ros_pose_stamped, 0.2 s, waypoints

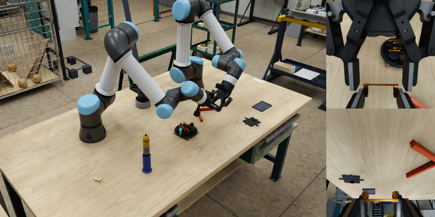R 467 113 148, -1 73 -68, -100 0 2, 62. L 466 148 136, 0 -67 -74, -100 -1 1, 46. Camera 1393 -1133 1067, -62 59 -52, 68 73 0
right_pose: {position: {x: 0.4665, y: 0.1128, z: 0.1483}, orientation: {x: -0.645, y: 0.651, z: 0.288, w: 0.276}}
right_gripper: {position: 0.0619}
left_pose: {position: {x: 0.4663, y: 0.1483, z: 0.1360}, orientation: {x: 0.665, y: -0.655, z: 0.253, w: 0.256}}
left_gripper: {position: 0.0459}

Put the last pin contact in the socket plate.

right_pose: {position: {x: 0.4669, y: 0.1140, z: 0.1476}, orientation: {x: -0.645, y: 0.650, z: 0.289, w: 0.278}}
right_gripper: {position: 0.0439}
left_pose: {position: {x: 0.4658, y: 0.1492, z: 0.1369}, orientation: {x: 0.666, y: -0.655, z: 0.250, w: 0.255}}
left_gripper: {position: 0.0420}
